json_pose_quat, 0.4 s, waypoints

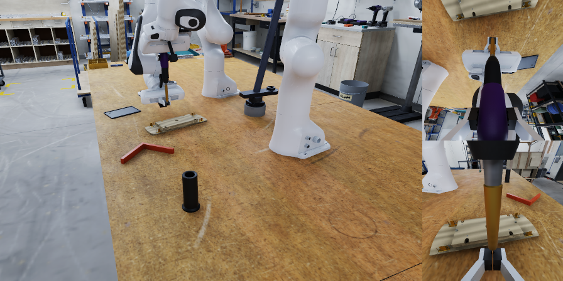R 399 -91 75, -4 97 -26, 100 4 0, 2. L 399 -80 278, 4 -48 -88, 100 9 0, 34. Camera 692 1173 509, -33 -84 -44, -93 37 0
{"right": {"position": [0.399, -0.091, 0.075], "rotation": [0.439, -0.548, -0.573, -0.423], "gripper": 0.002}, "left": {"position": [0.399, -0.080, 0.278], "rotation": [0.182, 0.655, 0.714, -0.167], "gripper": 0.034}}

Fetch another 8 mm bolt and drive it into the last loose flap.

{"right": {"position": [0.399, -0.091, 0.077], "rotation": [0.440, -0.546, -0.572, -0.424], "gripper": 0.000}, "left": {"position": [0.399, -0.080, 0.275], "rotation": [0.183, 0.655, 0.714, -0.167], "gripper": 0.000}}
